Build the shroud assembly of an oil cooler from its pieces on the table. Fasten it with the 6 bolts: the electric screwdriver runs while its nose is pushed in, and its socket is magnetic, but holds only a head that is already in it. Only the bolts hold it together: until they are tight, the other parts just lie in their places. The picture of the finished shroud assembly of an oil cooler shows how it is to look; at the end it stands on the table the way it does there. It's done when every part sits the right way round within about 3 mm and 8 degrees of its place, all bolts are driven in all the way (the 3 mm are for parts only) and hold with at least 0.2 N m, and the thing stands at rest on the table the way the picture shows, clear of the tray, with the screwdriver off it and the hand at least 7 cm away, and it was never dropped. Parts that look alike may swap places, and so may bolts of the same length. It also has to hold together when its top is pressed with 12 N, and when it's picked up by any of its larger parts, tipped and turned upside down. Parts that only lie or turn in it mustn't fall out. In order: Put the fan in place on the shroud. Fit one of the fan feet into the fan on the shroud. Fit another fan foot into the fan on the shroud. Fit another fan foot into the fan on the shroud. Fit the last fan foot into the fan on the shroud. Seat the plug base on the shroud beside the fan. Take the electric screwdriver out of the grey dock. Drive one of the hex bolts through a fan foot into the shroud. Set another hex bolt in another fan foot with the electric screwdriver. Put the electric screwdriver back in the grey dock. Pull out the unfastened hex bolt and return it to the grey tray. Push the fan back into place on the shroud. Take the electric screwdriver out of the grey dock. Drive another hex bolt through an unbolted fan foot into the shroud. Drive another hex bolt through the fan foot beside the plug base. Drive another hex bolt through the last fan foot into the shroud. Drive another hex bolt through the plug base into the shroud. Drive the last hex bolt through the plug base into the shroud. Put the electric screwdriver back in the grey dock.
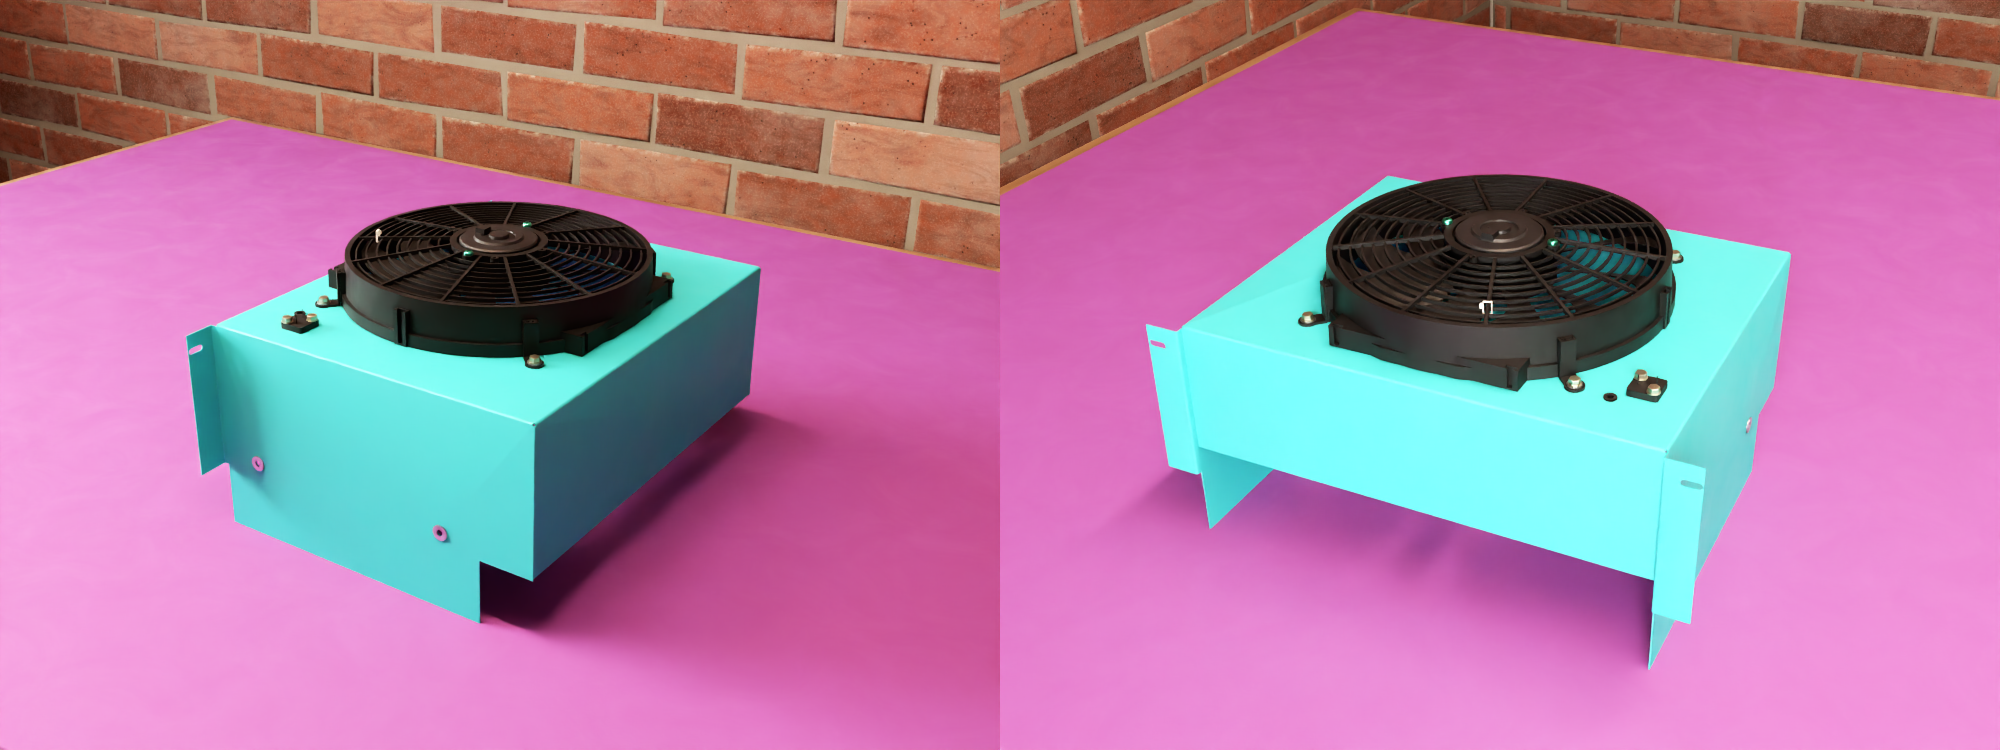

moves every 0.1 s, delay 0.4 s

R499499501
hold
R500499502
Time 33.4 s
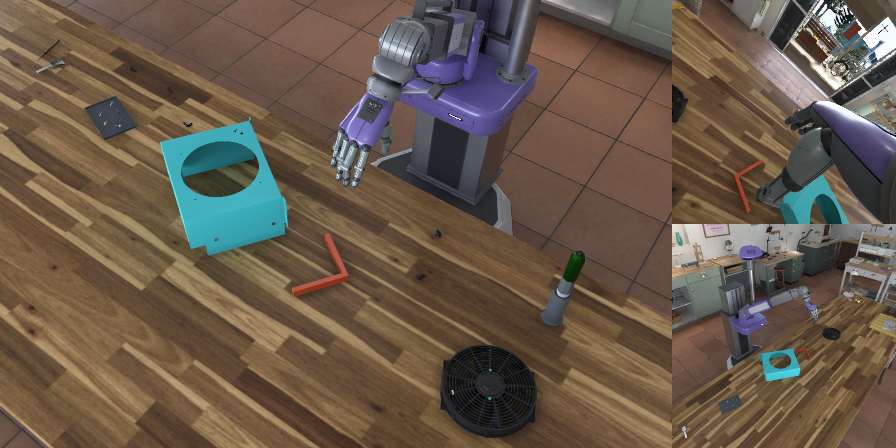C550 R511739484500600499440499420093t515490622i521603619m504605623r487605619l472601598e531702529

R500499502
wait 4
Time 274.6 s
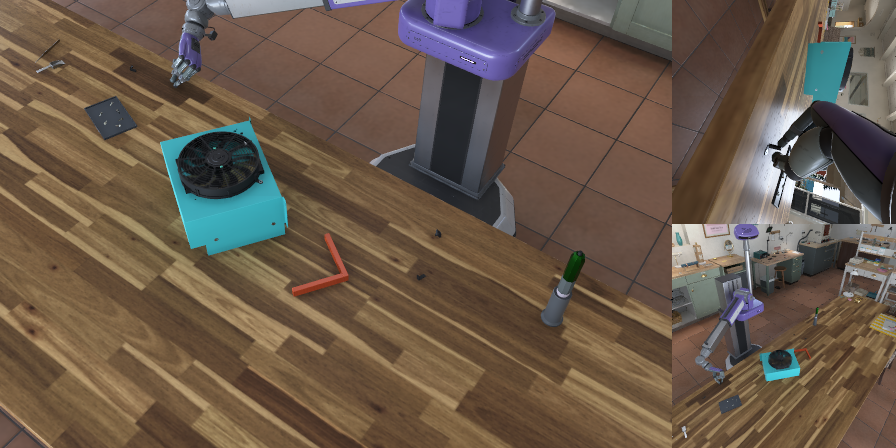C550 R383829656433565465546499411000t515537622i517557621m506536587r492531578l481533570e425786692

Rt501506497i501495499m500499497r500499498l501499499
Rt501507497m500498496r500499496l502499496
Rm500498496
Ri501494498m500498496r500499496l502499496
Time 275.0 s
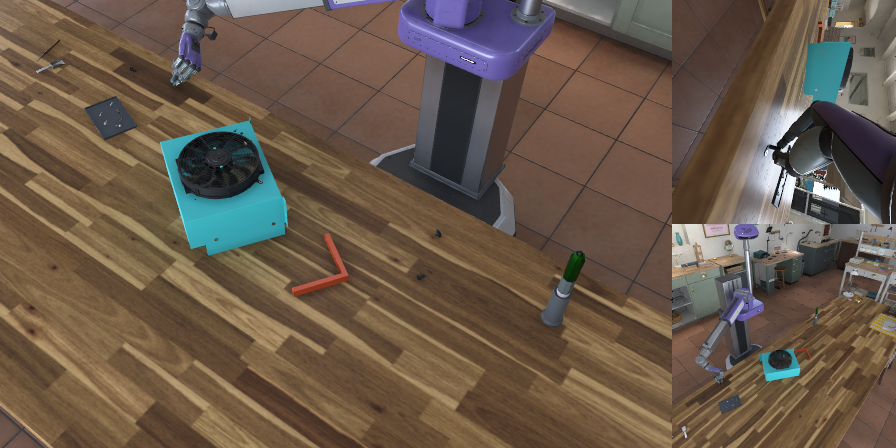C550 R383829656433565465546499411000t515539623i517555621m506537587r492531578l481533570e425786692

Rt501507498m500498496r500499496l501499496
R501497500m500498496r500499496l501499496
R501494500m501499496r500499496
R501490500m501499496r500499496l501500498
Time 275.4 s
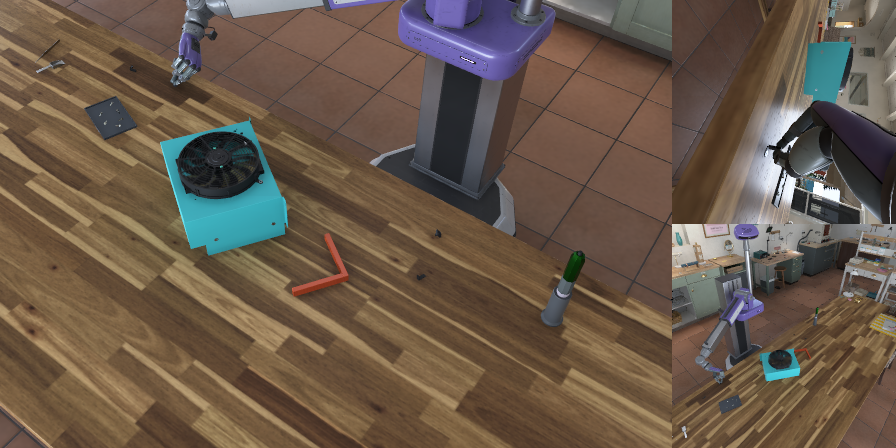C550 R383829656433565465546499411000t515539622i517554621m506535584r492530575l483531566e425786692

R500487499m500499496r500500496
R500488499m500499496l500501499
R501493500m500499496
Rr500500497
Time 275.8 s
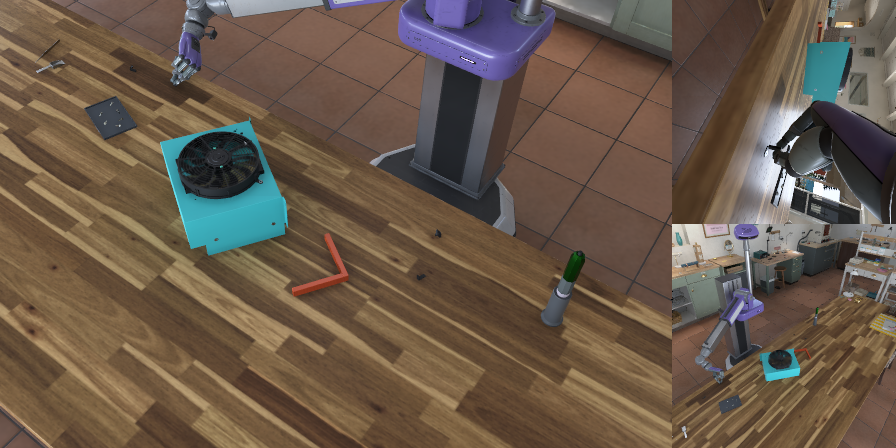C550 R383827656433565465546500411000t515540622i517554621m507534580r492529570l483530562e426784692

hold
hold
Rm500500499
hold
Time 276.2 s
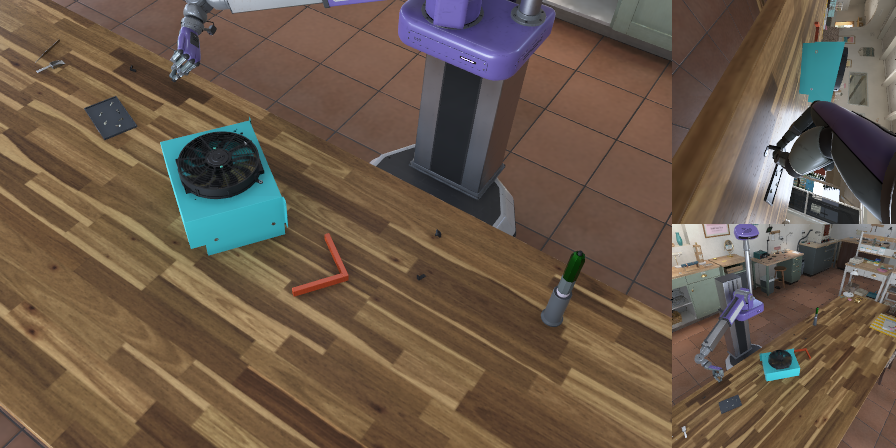C550 R383824656433565465546500411000t515540622i517554621m507533576r492529568l483531560e426782692

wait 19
R501496497500499500500
R502488490500497500500
R504480481500496500500
R507475469500495500500
R509473458500494500500
R510475453500493500500
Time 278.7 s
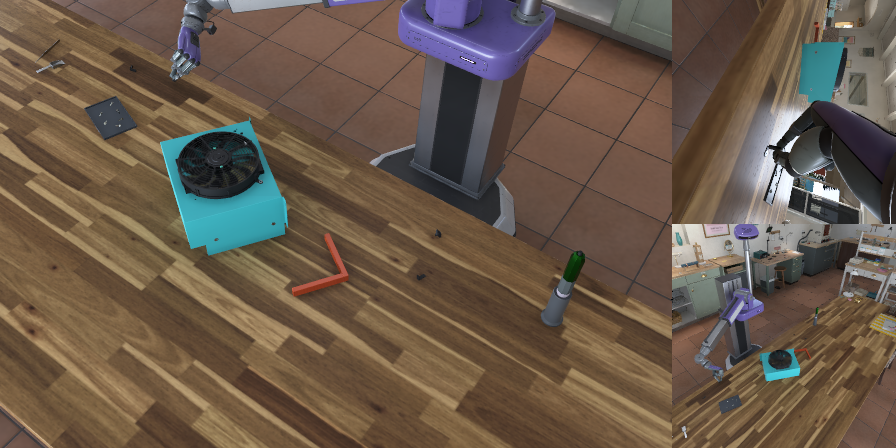C550 R383823656433565464547499412000t515540622i517554621m507533574r492529567l483531560e425780690

R510477451500493500500
R511479451499493500500
R511479450499494500500
R511480451499494500500
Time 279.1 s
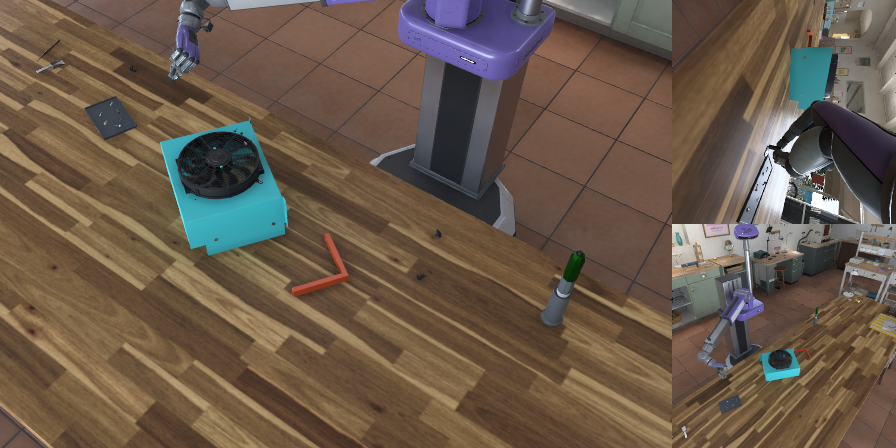C550 R386813641436565459554500416000t515540622i517554621m507533574r492529567l483531560e426771678

R511482450499494500500
R511483451498494500500
R511483451498494500500
R511484451499493500500
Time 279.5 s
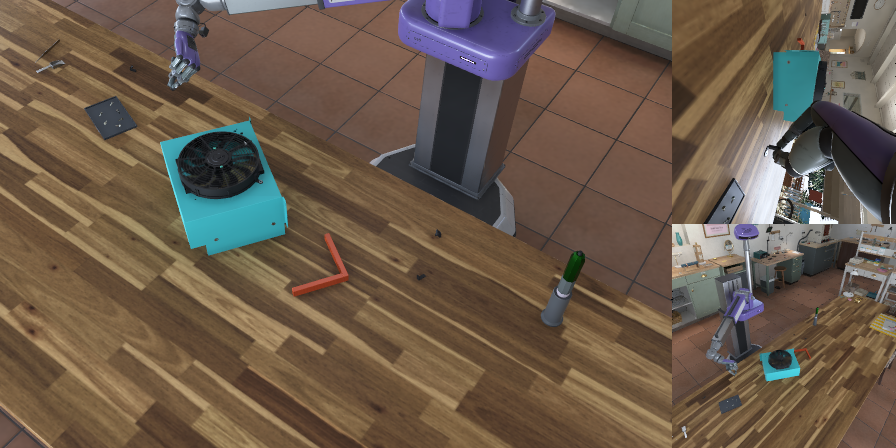C550 R390804621440565453561499421000t515540622i517554621m507533574r492529567l483531560e427764661

R511484450499493500500
R510485450499494499500
R511485449499494499500
R511486450499493500500t501507497
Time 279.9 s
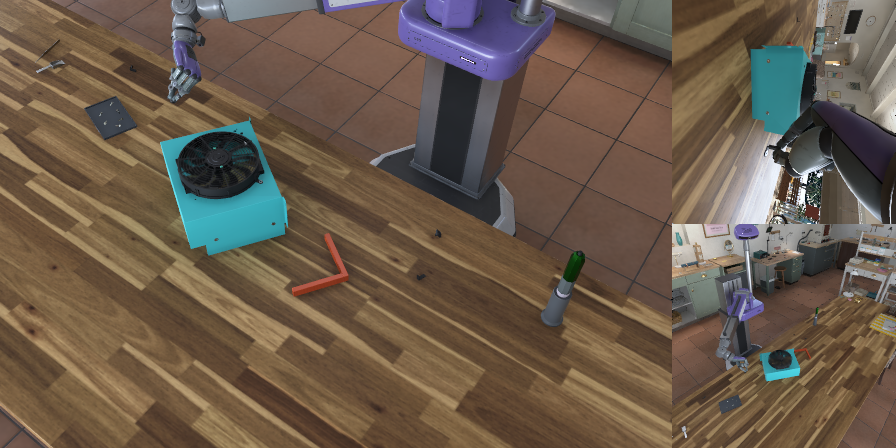C550 R395797599445565447568498427000t515540622i517554621m507533574r492529567l483531560e427758644

R512486450499493500500
R513488451500493500500
R513491455500492500500
R512496463501492499500
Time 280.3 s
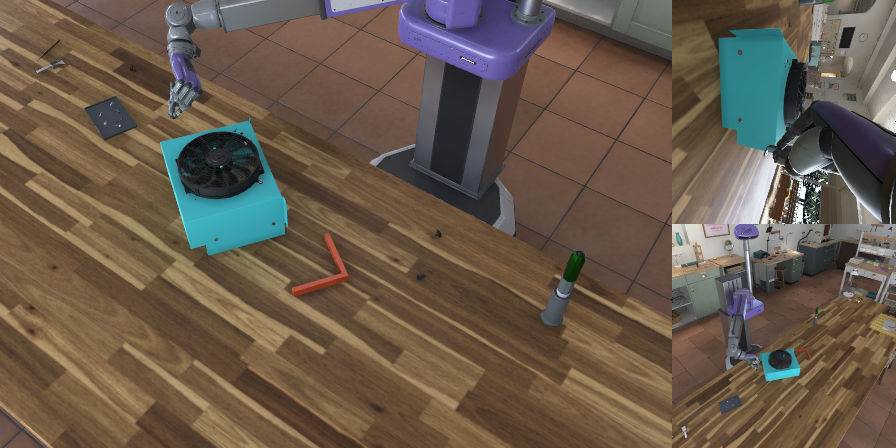C550 R399791578451565442574497433000t515540622i517554621m507533574r492529567l483531560e426754626

R509500475501494499500
R506501489
R503499497
hold
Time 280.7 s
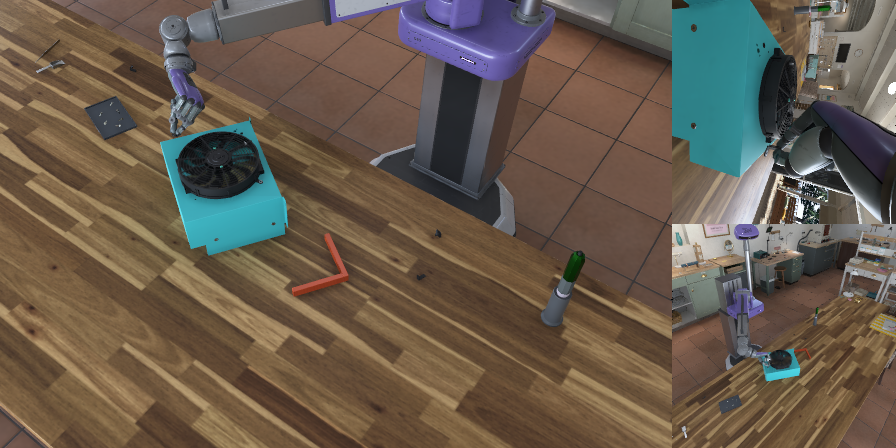C550 R404787558457566438581497442000t515540621i517555621m507533574r492529567l483531560e426750609

R500499501
hold
hold
hold
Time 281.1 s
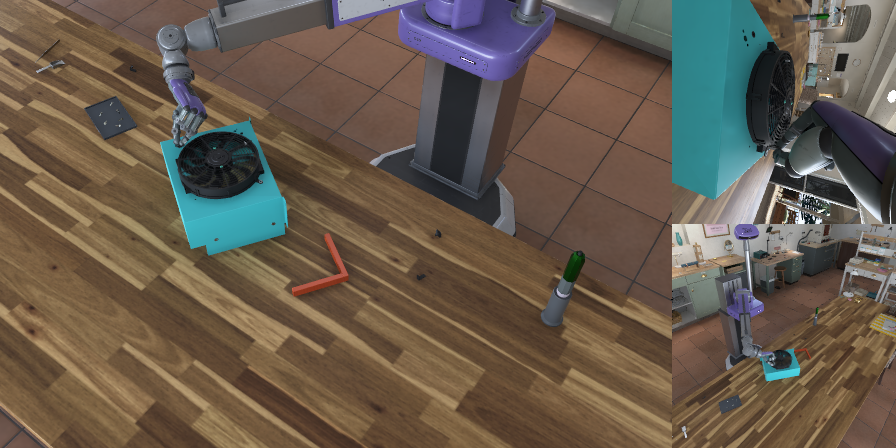C550 R406788553460566437583497445000t515540621i517555621m507533574r492529567l483531560e426751606

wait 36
R502500501
R502502501499499499500
R502503500
R502503500t501506498
hold
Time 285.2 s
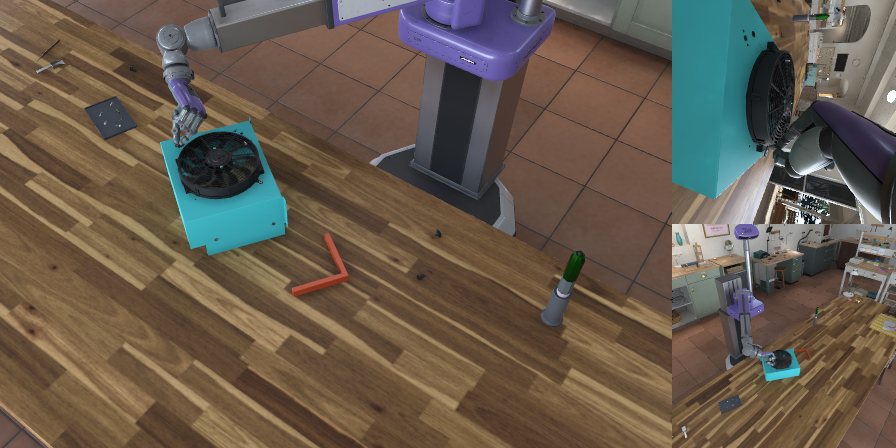C550 R406788553460566437583497445000t515540621i517555621m507533574r492529567l483531560e426751606

hold
hold
Rt501507498
hold
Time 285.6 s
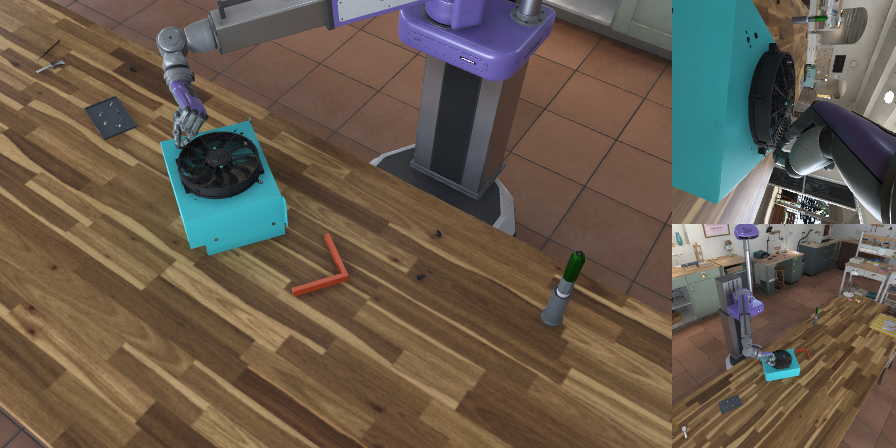C550 R407789553461566436584496445000t515540621i517555621m507533574r492529567l483531560e426752606

hold
hold
hold
hold
hold
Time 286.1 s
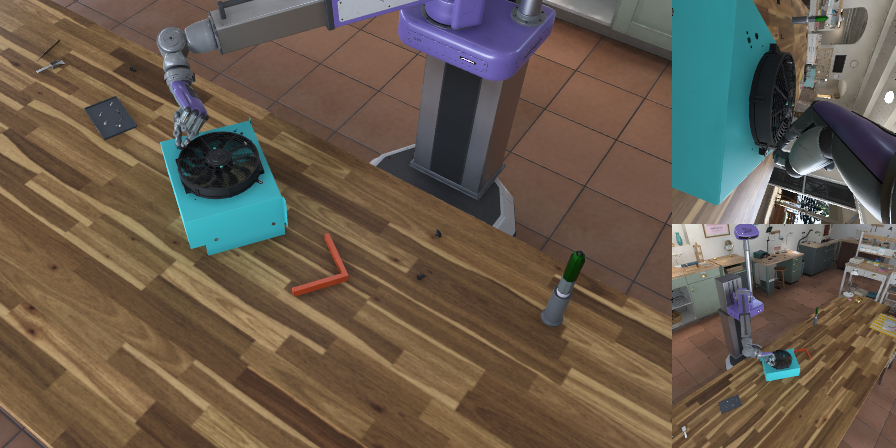C550 R407789553461566436584496445000t515540622i517555621m507533574r492529567l483531560e426752606

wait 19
R501500500
R501502501
R501502501
R500501501
hold
Rt501507497
hold
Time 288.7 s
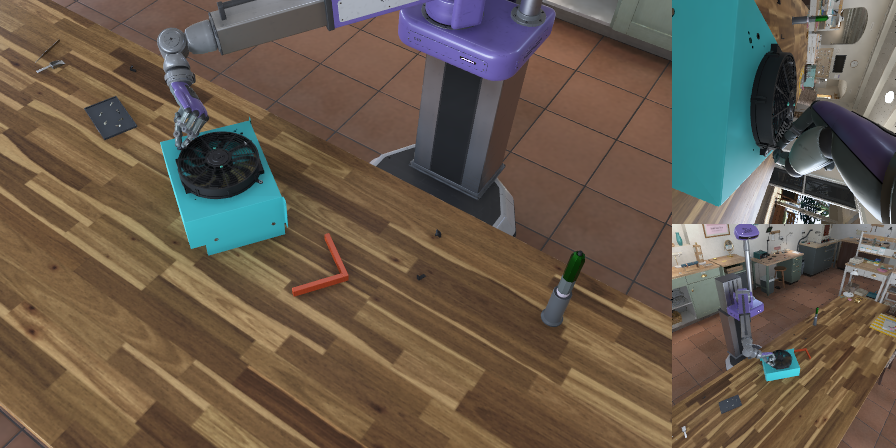C550 R407790553461566436584496445000t515540622i517555621m507533574r492529567l483531560e426753606

R501499500
hold
hold
hold
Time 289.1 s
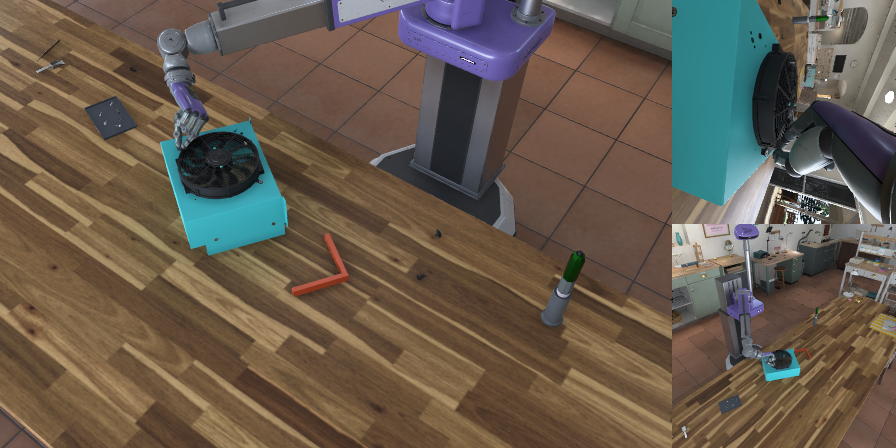C550 R407791553461566436584496445000t515540622i517555621m507533574r492529567l483531560e426753606

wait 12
Rt500505498i500496499
Rt500501500i500499500r500500499
Rt500499500i501500500r500499500l501500500
Ri501500500r499500500l500500499
Rt500499500i500501500r500500499l499500500
Rt500499500i499501500r500501500l500500501
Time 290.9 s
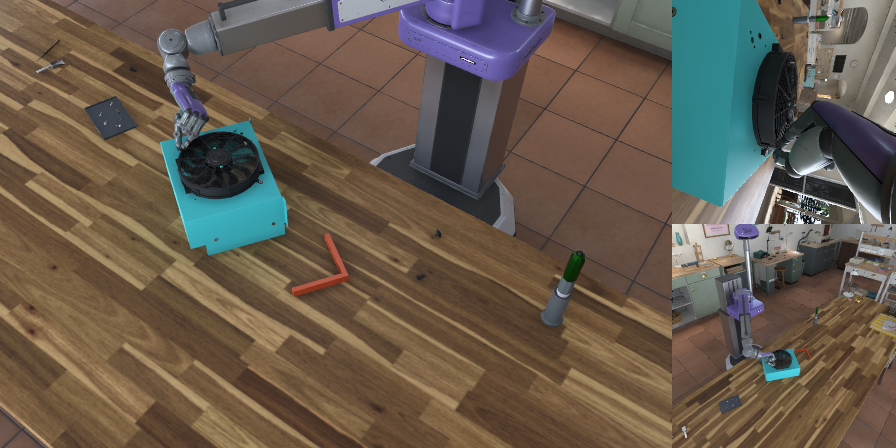C550 R407791553461566436584496445000t515540621i517555621m507533574r492529567l483531560e426753606

Ri499501500l500500501
hold
Rt500498500i500501500m500501504r500500503l500500504
Ri500502500m500502508r500500505l500500505
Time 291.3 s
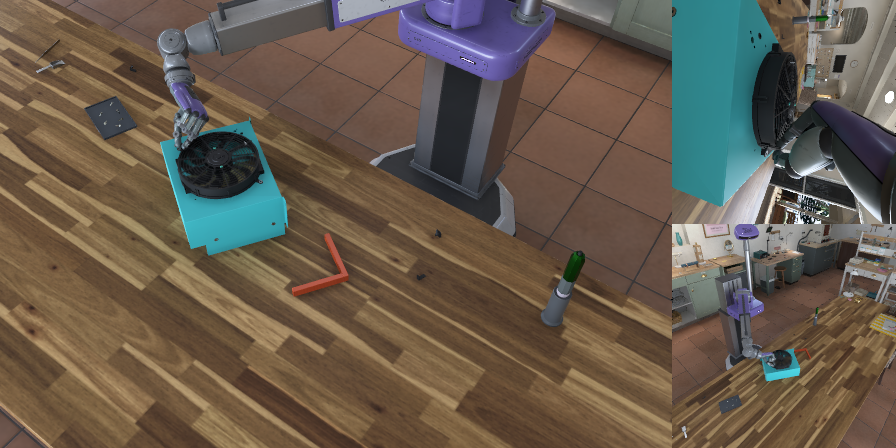C550 R407791553461566436584496445000t515538622i517556621m507533574r492529567l482531559e426753606

Rm500502509r500500505l500500503
Ri499502501m500502507r499500505l500500505
Rm500501505r499502505l500501506
Rl500502506
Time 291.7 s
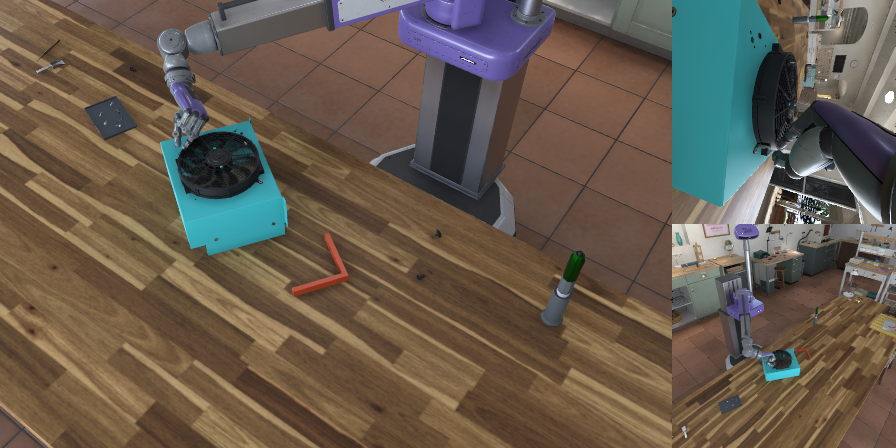C550 R407791553461566436584496445000t515537622i517557621m507534577r492529569l482531562e426753606

Rr500501502l500501502
Rl500501502
R501498501
R500494501
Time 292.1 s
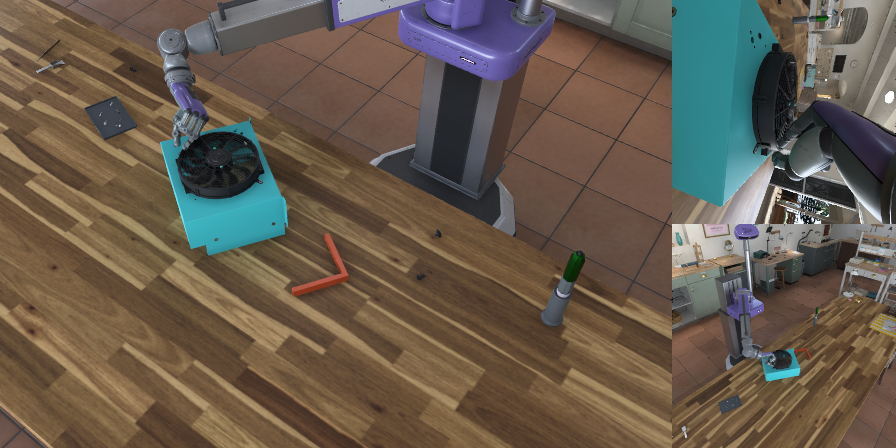C550 R407791553461566436584496445000t515536622i516560622m507536586r491530576l482531568e426753606

R499490501
R498486501
R499484502
R499488502
R500495501
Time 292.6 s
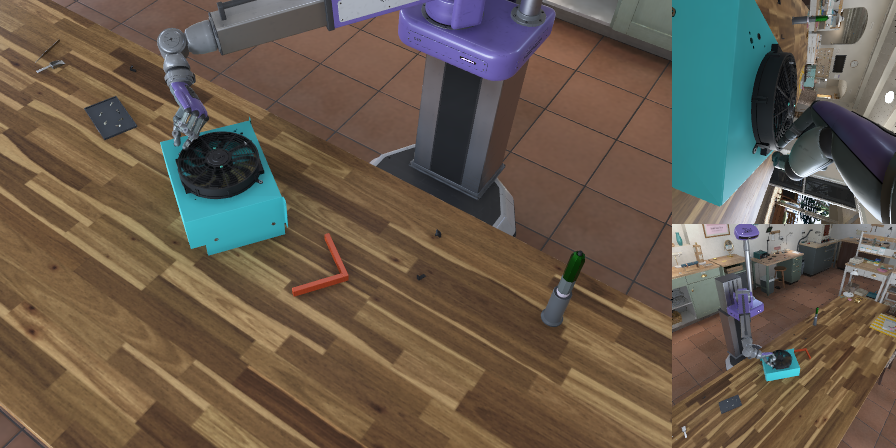C550 R407789553461566436584496445000t515536622i516560622m507536586r491531578l482532570e425752606

hold
hold
R501499500
hold
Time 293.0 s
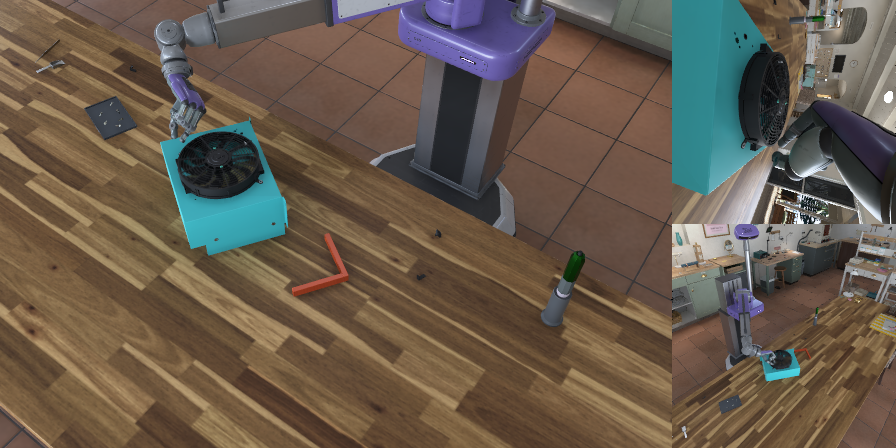C550 R406784554461566436584496445000t515536622i516560622m507536586r491531578l482532570e425748607

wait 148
R501498501t500499500i500501500
R501494500
R501491500t500499500
R501492500
hold
hold
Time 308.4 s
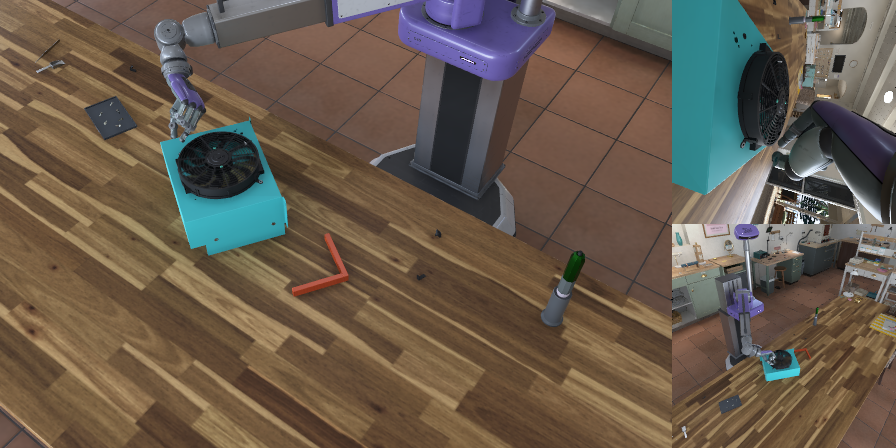C550 R406784554461566436584496445000t515536622i516560622m507536586r491531578l482532570e425747607

hold
hold
hold
B505505500
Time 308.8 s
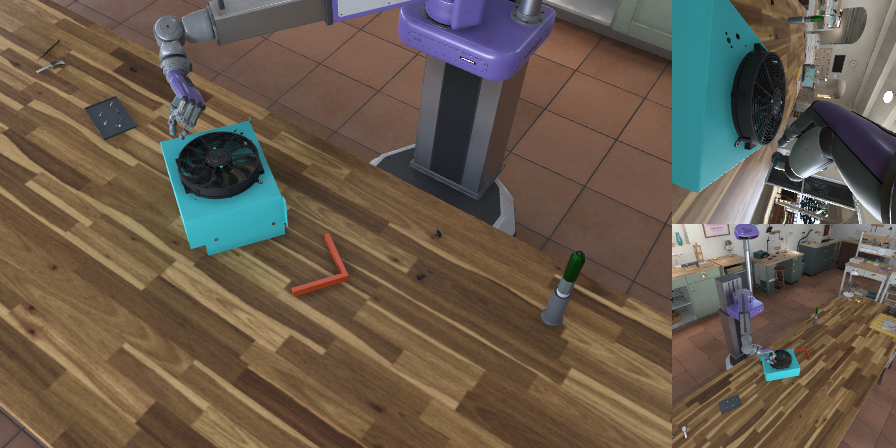C550 R406782553461566436584496445000t515535622i516560622m507536586r491531578l482532570e425746607

B514515500
R501500498 B522524500
B523526500
B517519500
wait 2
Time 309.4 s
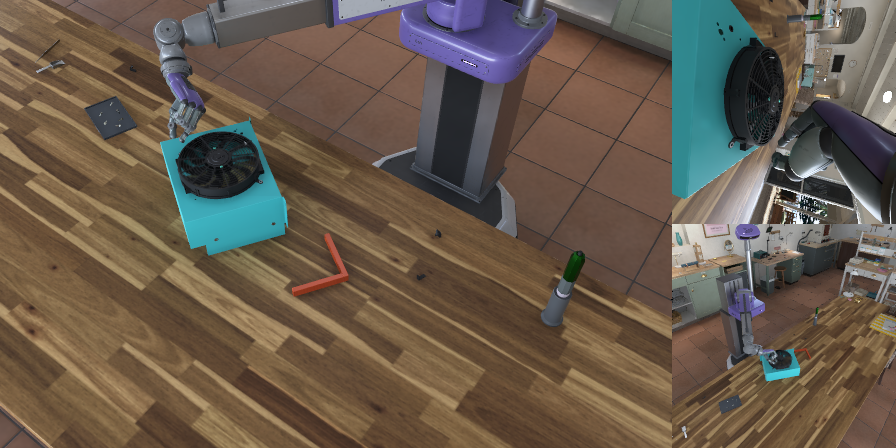C550 R407782546461566436584496445000t515535622i516560622m507536586r491531578l482532570e426746599

hold
hold
hold
hold
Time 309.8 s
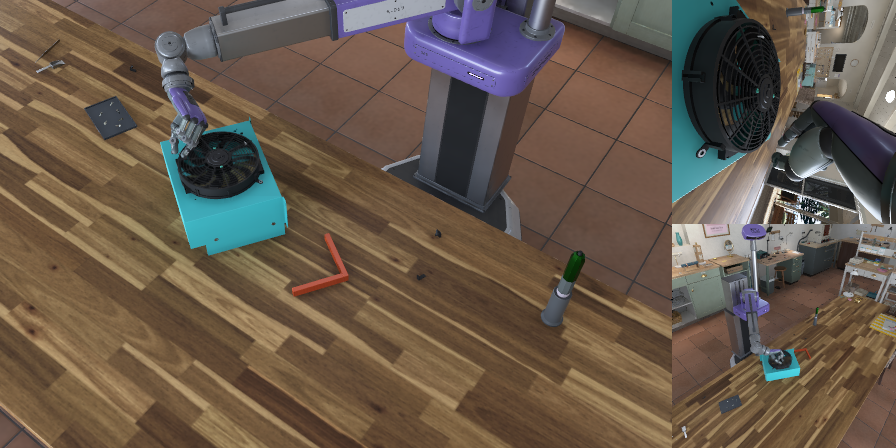C550 R409782540461566436584496445000t515535622i516560622m507536586r491531578l482532570e428746593

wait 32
R501499500
R509499497497502501500
R519500493493505502500
R531502489489509503500
R539504486487511504500
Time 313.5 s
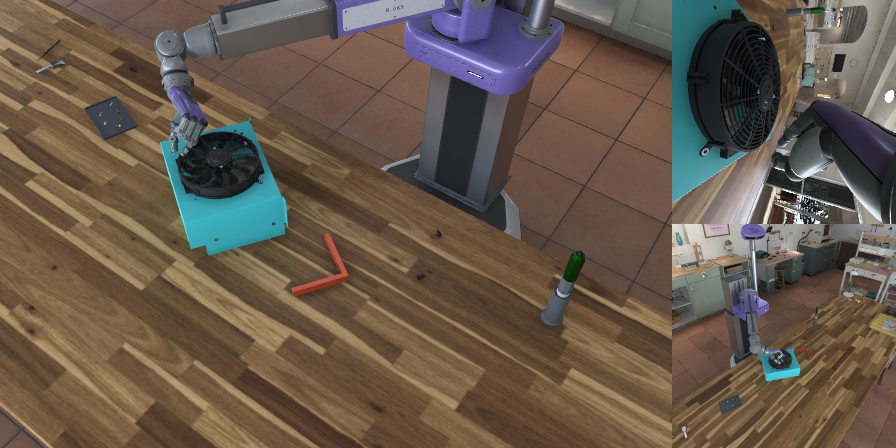C550 R409782539461566436584496445000t515535622i516560622m507536586r491531578l482532570e428746593

R544504484486512504500
R545506483486513504500
R546506482485513504500
R545506480485512504500m500501500
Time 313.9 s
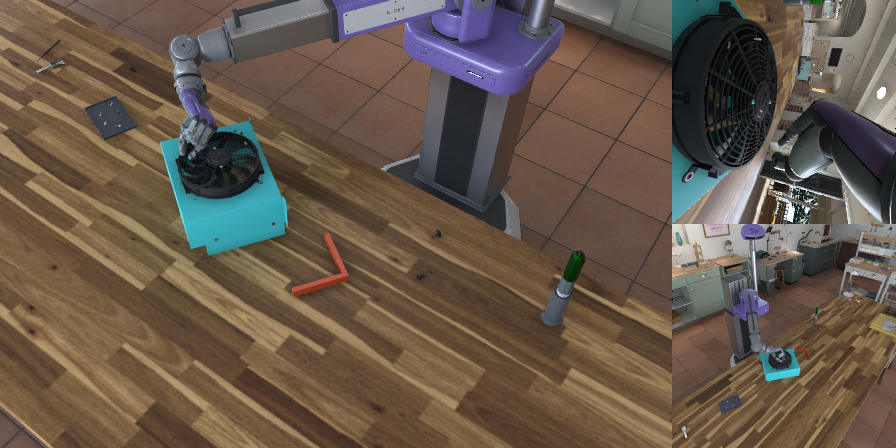C550 R417783535453557433579492439000t515535622i516560622m507536586r491531578l482532570e445752593

R544507480485512503500
R544508481485512502500
R545510481486513501500
R547513479487513500500
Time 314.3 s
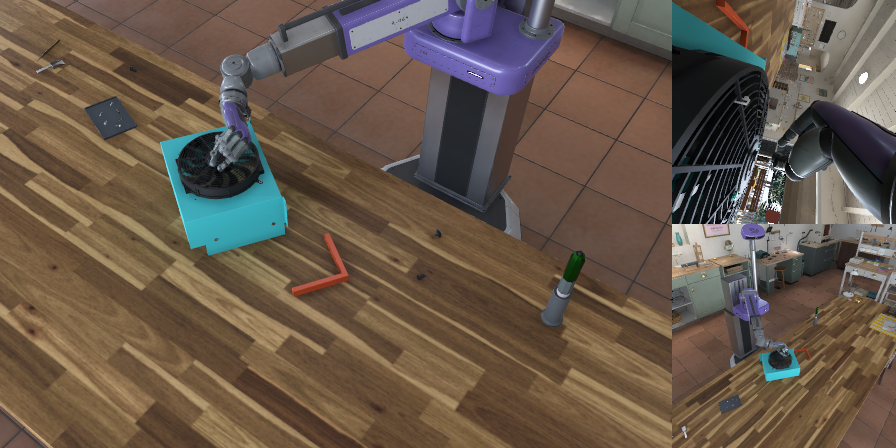C550 R435784528438540433567482428000t515535622i516560622m507536586r491531578l482532570e472762590

R548515478487512499500
R546515478488511499500
R546515479490512498500
R547516479491512497500
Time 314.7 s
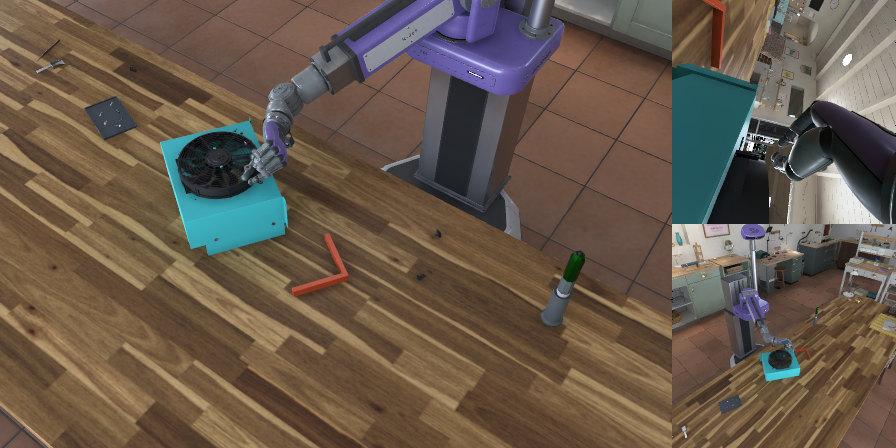C550 R453788519425525439553468422000t515535622i516561622m507537586r491531578l482532570e498774584

R547515481493512496500
R547515481495513494500
R547514481497514493500
R547514481498515492500
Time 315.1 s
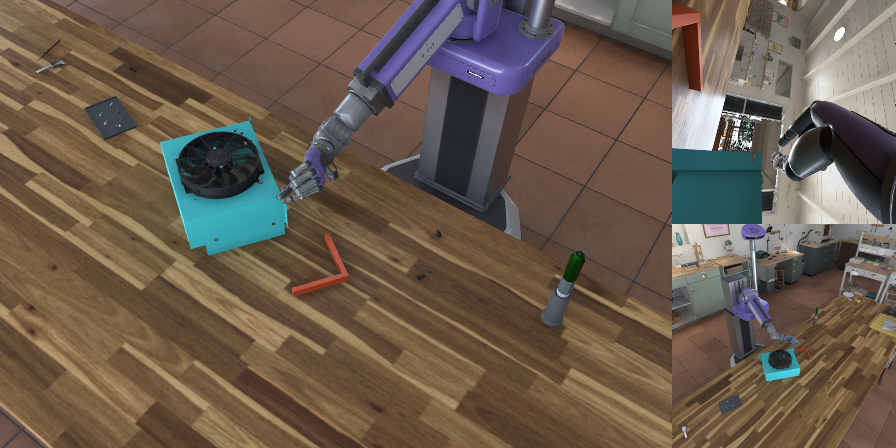C550 R473794510416518449538454420000t515535622i516561622m507537586r491531578l482532570e521784574

R546512482499516492500
R544513483501516491500
R541513484502516490500
R539512485503517490500
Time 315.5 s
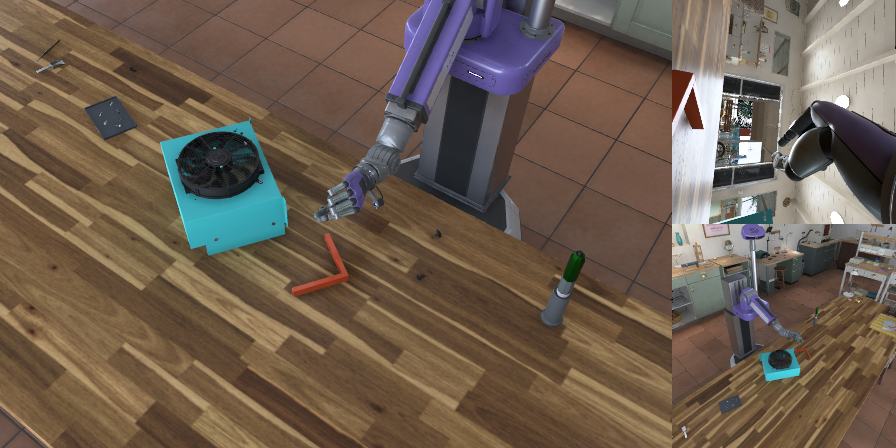C550 R493801502409523464519446418000t515535622i516561622m507537586r491531578l482532570e544789561

R535511487505517490500
R532510487506517490500
R529510488506516490500
R528510489506516490500
